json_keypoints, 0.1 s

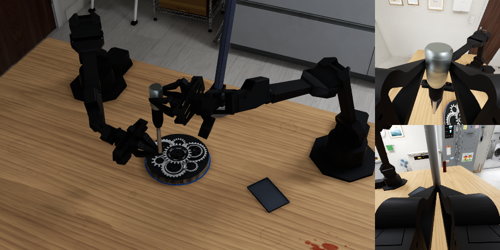R 454 0 199, 5 99 -12, 100 -5 -4, 1. L 455 8 406, 7 -98 -19, -100 -7 0, 34. Camera 1323 502 1231, -66 -31 -68, -41 91 -1
{"right": {"points": [448.0, -119.4, 213.8, 443.3, 0.1, 199.4, 464.4, -1.1, 198.5]}, "left": {"points": [446.3, 125.1, 429.3, 427.6, 5.7, 406.0, 481.9, 9.6, 406.0]}}

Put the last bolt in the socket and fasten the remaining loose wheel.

{"right": {"points": [448.0, -119.4, 213.8, 443.9, 0.1, 199.4, 463.8, -1.0, 198.6]}, "left": {"points": [446.3, 125.1, 429.3, 432.6, 6.1, 406.0, 476.8, 9.3, 406.0]}}
